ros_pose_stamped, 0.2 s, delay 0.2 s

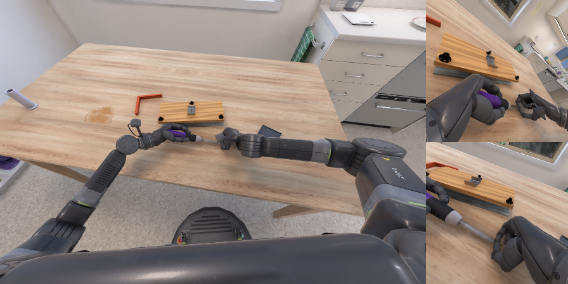R 447 -66 -3, 5 37 -93, 100 -9 2, 0, tips 17 39 106, 20 51 108, 7 45 66, -10 42 58, -22 41 53. L 460 83 56, -15 -94 -30, -98 9 20, 22, tips 15 -27 124, 23 -61 125, 6 -65 125, -11 -43 56, -22 -41 51. Base. Head -3 53. Camera 107 -4 558, 53 -4 -85, -6 -100 1
right_pose: {position: {x: 0.4470, y: -0.0664, z: -0.0035}, orientation: {x: -0.724, y: -0.663, z: -0.146, w: 0.123}}
right_gripper: {position: 0.0000}
right_thumb: {thumb_x: 0.0173, thumb_y: 0.0385, thumb_z: 0.1060}
right_index: {index_x: 0.0195, index_y: 0.0511, index_z: 0.1082}
right_middle: {middle_x: 0.0068, middle_y: 0.0446, middle_z: 0.0659}
right_ring: {ring_x: -0.0102, ring_y: 0.0423, ring_z: 0.0584}
right_little: {little_x: -0.0217, little_y: 0.0408, little_z: 0.0527}
left_pose: {position: {x: 0.4601, y: 0.0833, z: 0.0559}, orientation: {x: 0.584, y: -0.554, z: 0.336, w: 0.488}}
left_gripper: {position: 0.0218}
left_thumb: {thumb_x: 0.0148, thumb_y: -0.0265, thumb_z: 0.1239}
left_index: {index_x: 0.0230, index_y: -0.0614, index_z: 0.1249}
left_middle: {middle_x: 0.0062, middle_y: -0.0653, middle_z: 0.1245}
left_ring: {ring_x: -0.0105, ring_y: -0.0432, ring_z: 0.0565}
left_little: {little_x: -0.0220, little_y: -0.0414, little_z: 0.0510}
base: {forward: 0.0000, left: 0.0000, turn_left: 0.000}
head: {pan: -0.059, tilt: 0.922}

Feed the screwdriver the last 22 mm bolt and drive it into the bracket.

right_pose: {position: {x: 0.4467, y: -0.0651, z: -0.0024}, orientation: {x: -0.723, y: -0.664, z: -0.146, w: 0.123}}
right_thumb: {thumb_x: 0.0184, thumb_y: 0.0414, thumb_z: 0.1051}
right_index: {index_x: 0.0202, index_y: 0.0479, index_z: 0.1058}
right_middle: {middle_x: 0.0068, middle_y: 0.0447, middle_z: 0.0658}
right_ring: {ring_x: -0.0103, ring_y: 0.0424, ring_z: 0.0583}
right_little: {little_x: -0.0212, little_y: 0.0408, little_z: 0.0530}
left_pose: {position: {x: 0.4612, y: 0.0828, z: 0.0545}, orientation: {x: 0.657, y: -0.458, z: 0.267, w: 0.536}}
left_gripper: {position: 0.0067}
left_thumb: {thumb_x: 0.0159, thumb_y: -0.0506, thumb_z: 0.1159}
left_index: {index_x: 0.0210, index_y: -0.0512, index_z: 0.1209}
left_middle: {middle_x: 0.0057, middle_y: -0.0543, middle_z: 0.1196}
left_ring: {ring_x: -0.0102, ring_y: -0.0430, ring_z: 0.0559}
left_little: {little_x: -0.0213, little_y: -0.0406, little_z: 0.0516}
